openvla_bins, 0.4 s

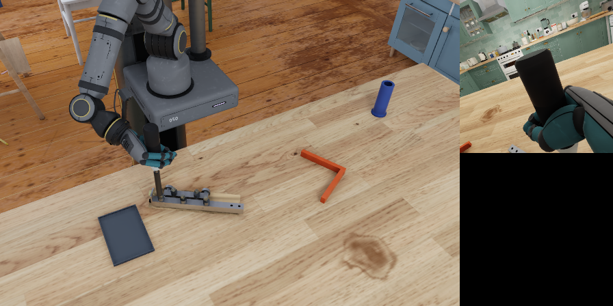R -131 6 952, 89 19 42, 16 73 -66, 0, tips 12 39 101, 18 39 103, 4 37 102. Base. Camera 846, 1 -72 -70

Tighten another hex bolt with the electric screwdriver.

140 118 127 126 129 127 0 128 128 128 128 128 128 128 128 128 128 128 128
